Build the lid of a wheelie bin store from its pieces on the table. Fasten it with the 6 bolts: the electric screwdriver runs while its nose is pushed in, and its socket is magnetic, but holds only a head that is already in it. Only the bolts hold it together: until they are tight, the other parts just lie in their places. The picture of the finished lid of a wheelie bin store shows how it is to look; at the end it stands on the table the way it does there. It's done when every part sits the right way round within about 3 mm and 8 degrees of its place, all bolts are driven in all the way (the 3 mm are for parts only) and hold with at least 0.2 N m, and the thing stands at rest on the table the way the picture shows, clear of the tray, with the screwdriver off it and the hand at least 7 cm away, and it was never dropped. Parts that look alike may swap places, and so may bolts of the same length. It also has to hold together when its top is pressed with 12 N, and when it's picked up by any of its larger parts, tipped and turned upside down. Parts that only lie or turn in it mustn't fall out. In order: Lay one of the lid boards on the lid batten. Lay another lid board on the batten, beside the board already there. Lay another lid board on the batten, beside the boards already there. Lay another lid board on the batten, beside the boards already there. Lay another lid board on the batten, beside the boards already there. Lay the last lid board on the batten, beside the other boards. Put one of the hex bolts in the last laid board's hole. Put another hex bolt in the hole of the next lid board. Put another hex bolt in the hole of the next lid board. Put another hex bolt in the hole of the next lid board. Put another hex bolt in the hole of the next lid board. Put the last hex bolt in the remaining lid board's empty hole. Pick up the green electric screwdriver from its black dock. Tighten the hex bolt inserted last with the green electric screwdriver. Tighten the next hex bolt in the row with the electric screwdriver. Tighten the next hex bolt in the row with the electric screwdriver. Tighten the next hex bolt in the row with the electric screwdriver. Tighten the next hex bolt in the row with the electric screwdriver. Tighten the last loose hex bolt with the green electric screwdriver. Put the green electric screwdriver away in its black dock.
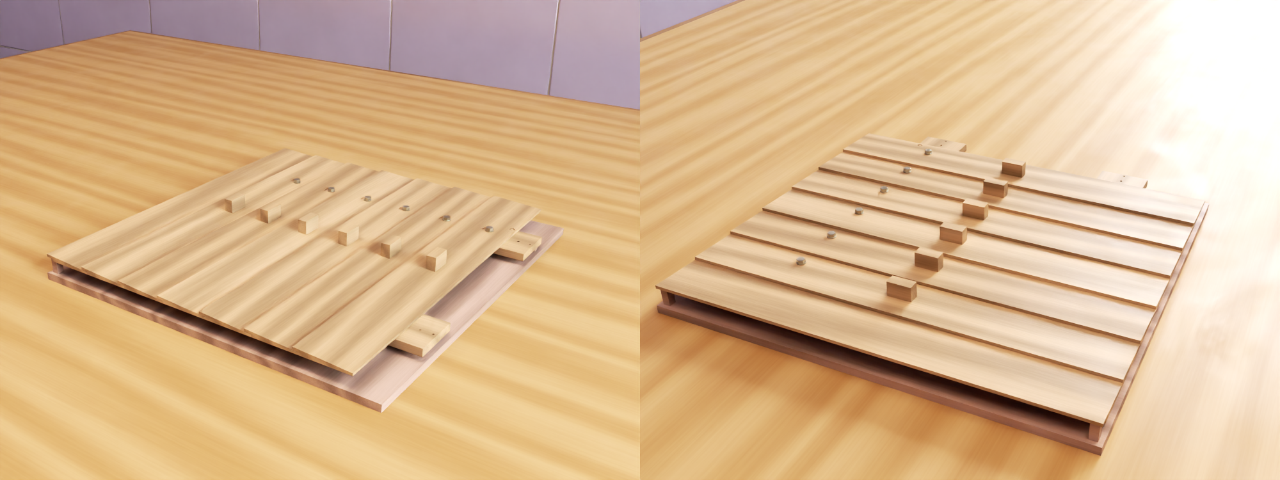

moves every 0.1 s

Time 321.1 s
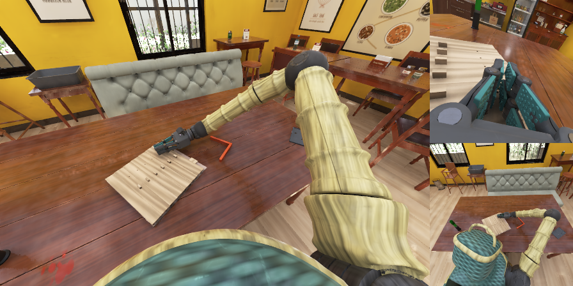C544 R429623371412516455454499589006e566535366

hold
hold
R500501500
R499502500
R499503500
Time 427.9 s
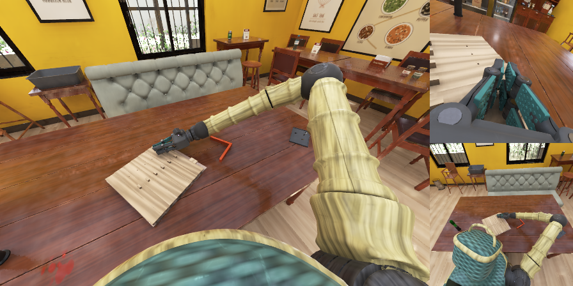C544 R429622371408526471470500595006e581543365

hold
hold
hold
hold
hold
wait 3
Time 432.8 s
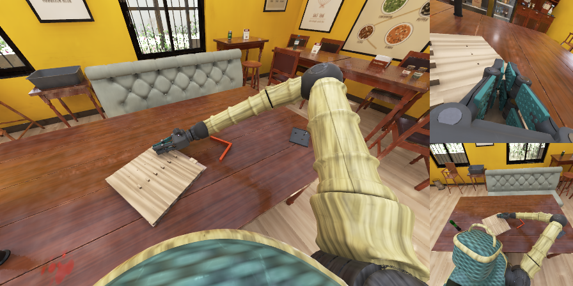C544 R429622371408526471470500595006e581543365

hold
hold
hold
hold
hold
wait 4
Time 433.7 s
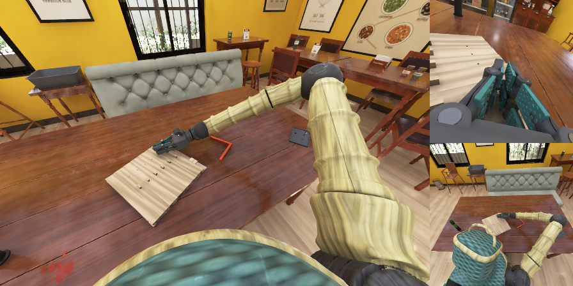C544 R429622371408526471470500595006e581543365

hold
hold
hold
hold
hold
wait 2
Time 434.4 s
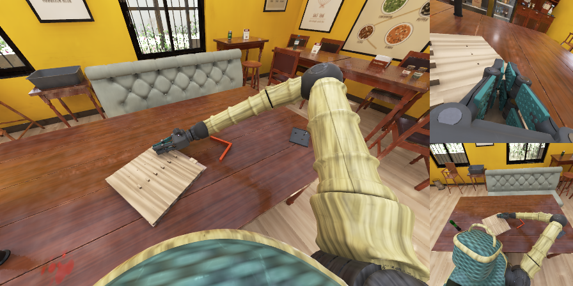C544 R429622371408526471470500595006e581543365

hold
hold
hold
hold
hold
hold
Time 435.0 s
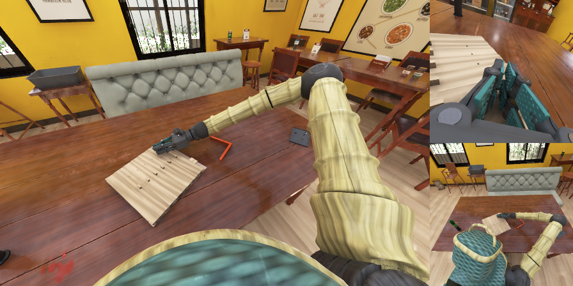C544 R429622371408526471470500595006e581543365

hold
hold
hold
hold
hold
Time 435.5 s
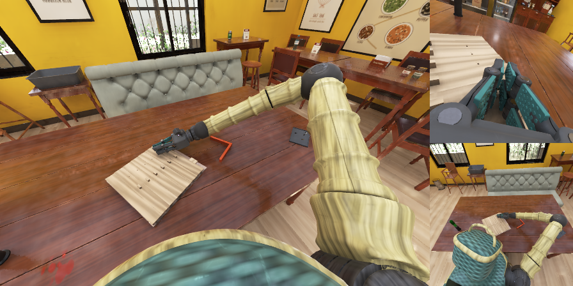C544 R429622371408526471470500595006e581543365

hold
hold
hold
hold
hold
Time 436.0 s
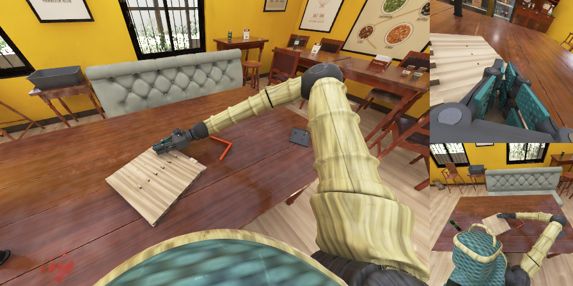C544 R429622371408526471470500595006e581543365

hold
hold
hold
hold
hold
hold
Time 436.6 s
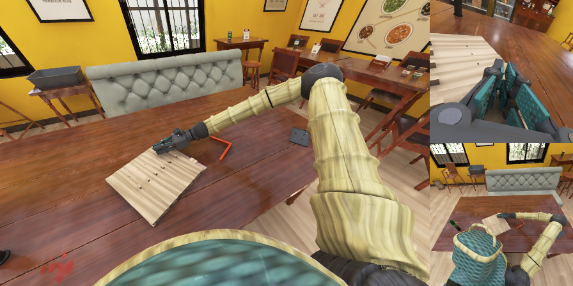C544 R429622371408526471470500595006e581543365

hold
hold
hold
hold
hold
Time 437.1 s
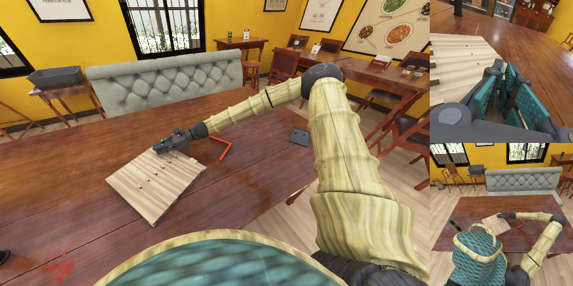C544 R429622371408526471470500595006e581543365

hold
hold
hold
hold
R499499499
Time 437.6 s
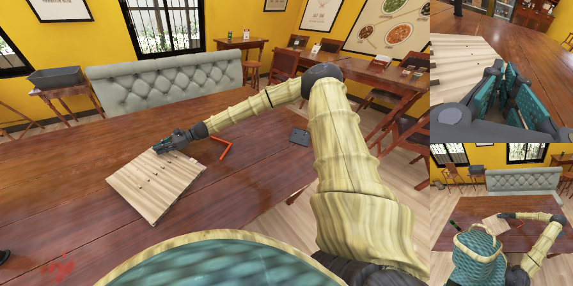C544 R429622371408526471470500595006e581543365

R499498499
R499497500
R499497500
R499498500
R499499500
hold
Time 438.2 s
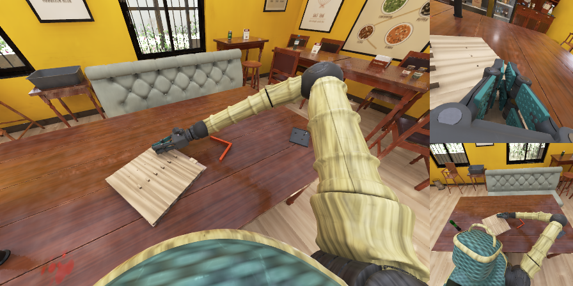C544 R428621370408526471470500595006e581542365

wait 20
R500500500
R500501501
R500502501
R500502500
R500502499
hold
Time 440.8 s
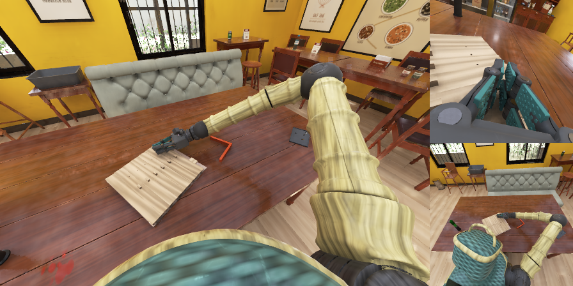C544 R428622371408526471470500595006e581543366

R499501500
R500501500
hold
hold
R500501500
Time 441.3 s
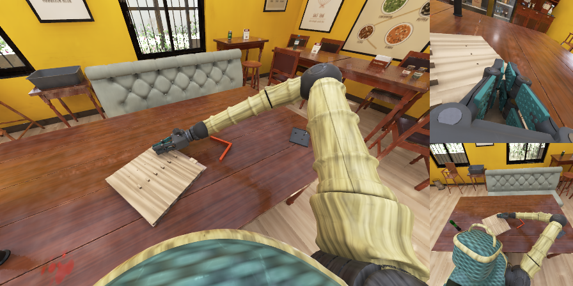C544 R428622371408526471470500595006e581543366

hold
R500502499
R500502499
R500502500
R500502500
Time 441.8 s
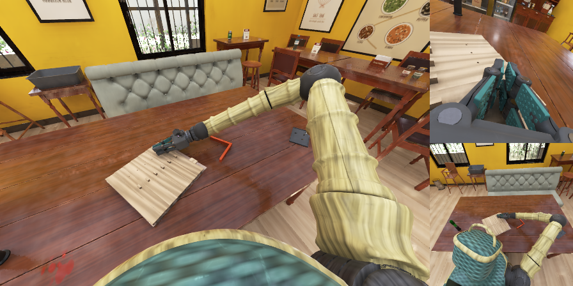C544 R428623371408526471470500595006e581544366

hold
hold
R500502500
hold
R500500500
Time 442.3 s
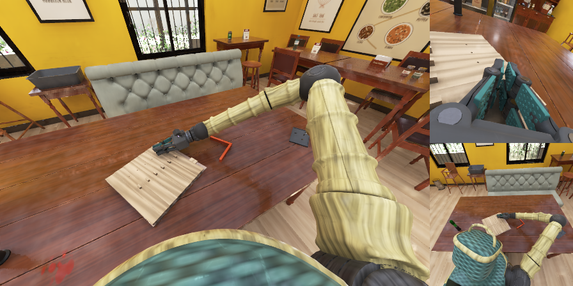C544 R428624371408526471470500595006e581545366

hold
hold
hold
hold
hold
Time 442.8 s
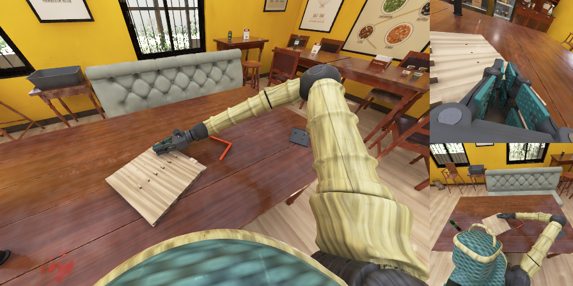C544 R428624371408526471470500595006e581544366

hold
R499500500500500500514
R499500500500500500509
hold
hold
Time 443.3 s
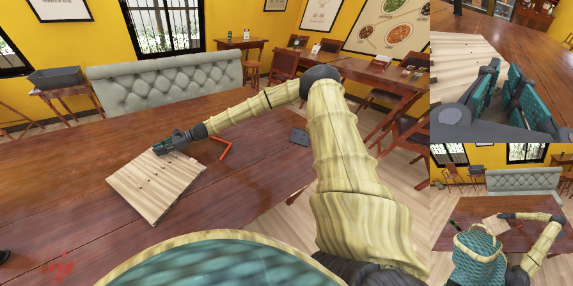C544 R428624371408526471470500595015e581544366

hold
hold
hold
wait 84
R501495500
R503489501
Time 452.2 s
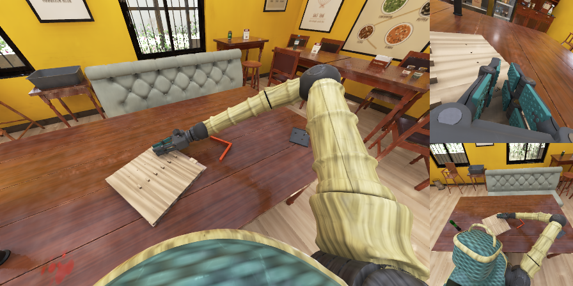C544 R428623371408526471470500595015e581544366

R509479502500501500500
R517471503501503499500
R529474505501507497500
R540484506501512494500
R547495507501516493500
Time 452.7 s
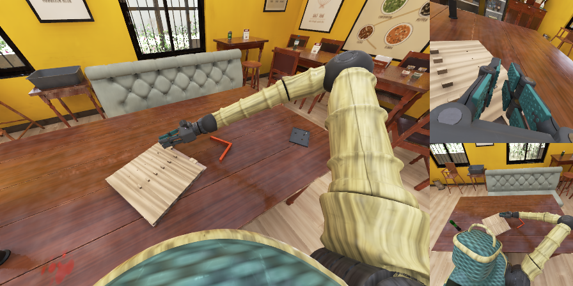C544 R441612373406530482481500598015e595533358

R549500508501518492500
R550502508501519491500
R549501508500519491505
R548500509499519492500
R549501511499519492500
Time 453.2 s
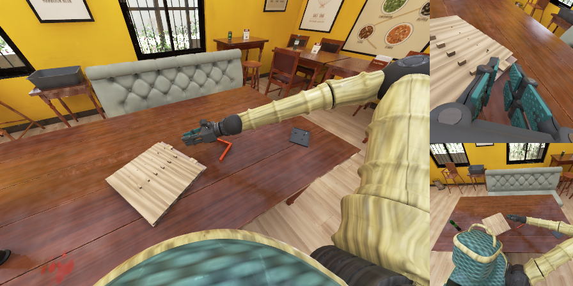C544 R465612377410543511512500599020e623534342

R549501512498518492500
R548500512497518491500
R548499513497519491500
R549500512497519492500
R550500513496519492500
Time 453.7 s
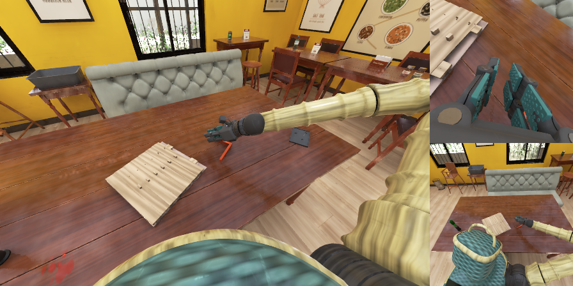C544 R494612383428557540548500587020e641534324

R550500514495519492500
R549499513495519493500
R550500512495520493500
R551501513494520493500
R551501514494519494500
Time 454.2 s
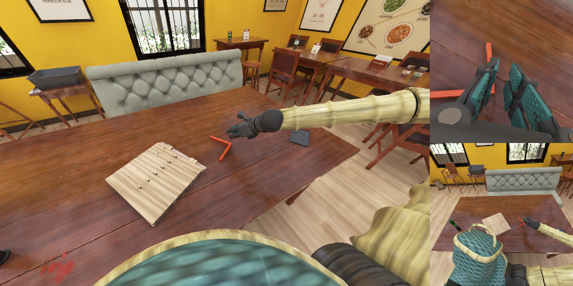C544 R519612388450568554573501568020e652534309

R552500515493519494500
R552499515493520495500
R552500515493520495500
R552501514492520495500
R553501515492519496500
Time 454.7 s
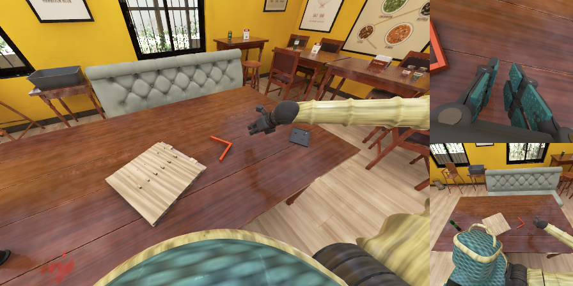C544 R550613395478579557594501535020e660537298

R554501515492519497500
R556502514492520497500e509512488
R556502514492520498500
R556501514492520498500
R555500514492520499500
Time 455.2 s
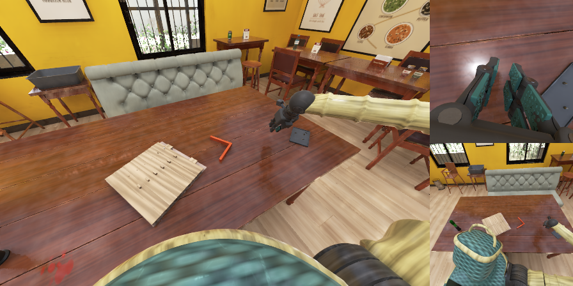C544 R580614402498588548600501501020e665544291

R555499515492520499500
R556499515492519500500
R556499514492519501500
R556500514492520501500
R555503514493520501500
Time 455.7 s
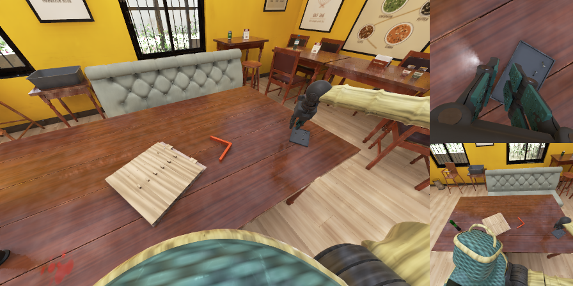C544 R610615408510594532594502466020e667547288

R554506513493519502500
R546513510494516502500
R532521507496511501500
R517522504498506500500
R506517502
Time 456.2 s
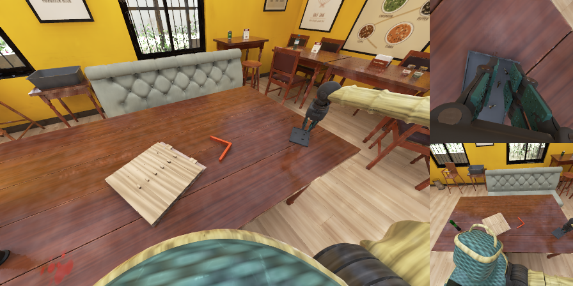C544 R629623412512597520583501444020e666548290

R501509500
R499502500501500499500
hold
hold
hold
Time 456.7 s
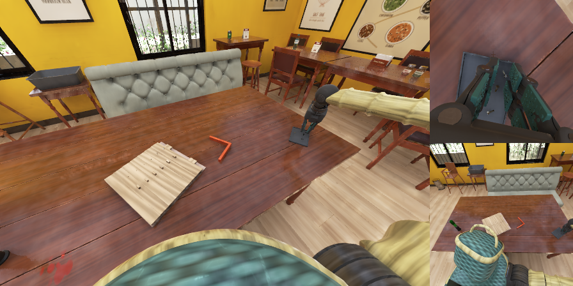C544 R629626412513597520583500444020e665548290

hold
hold
hold
hold
hold
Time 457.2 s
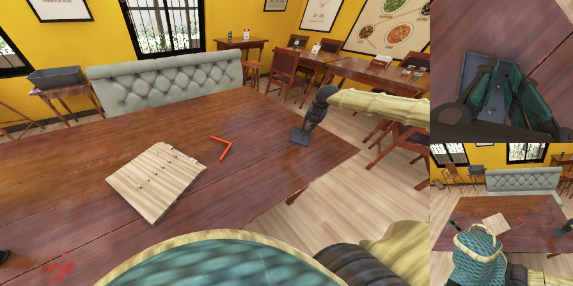C544 R631626412513597520583500444020e666548291

hold
hold
hold
hold
hold
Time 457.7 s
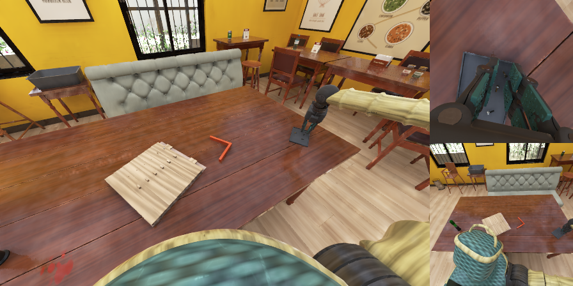C544 R630626412513597520583500444020e666548290

hold
hold
hold
hold
hold
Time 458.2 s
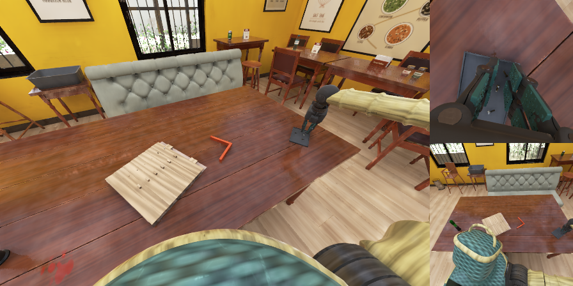C544 R631626413513597520583500444020e666549291

hold
hold
hold
hold
hold
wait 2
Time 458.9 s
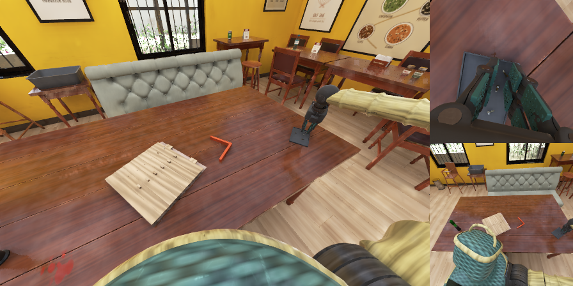C544 R631626412513597520583500444020e666549291

hold
hold
hold
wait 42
R499499499500500500494
R499501498500502500500
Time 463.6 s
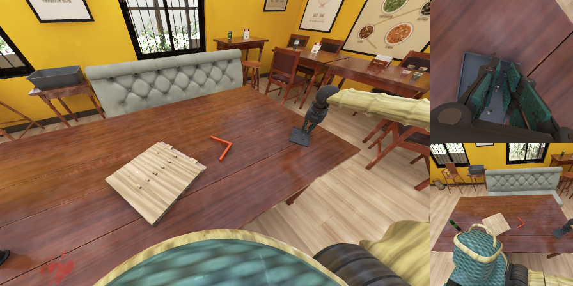C544 R631626412513597520583500444016e666549290

R500504497500504500500
R500505498
R500504499500501500500
hold
R500501499
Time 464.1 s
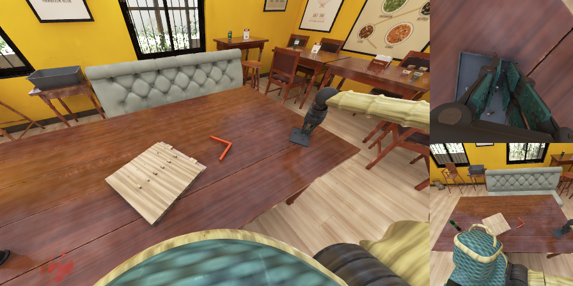C544 R631628412514597520580501441014e666549290

R499500500
R499500500500499500496
R497499501500492500500
R495499502500484500500
R494499502500480500500
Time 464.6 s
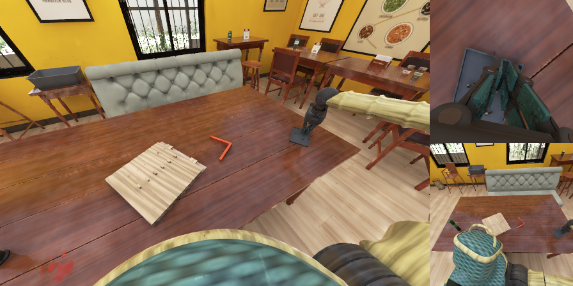C544 R630628412511597521589500454010e667550290

R494500502500479500500
R493500502500479500500
R494499502501481500500
R496499501501488500500
hold
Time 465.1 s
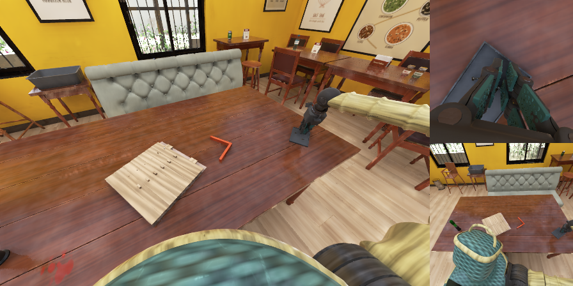C544 R627629413504597524598500482010e668553289

R499499499500499500500
hold
R499499500
hold
hold
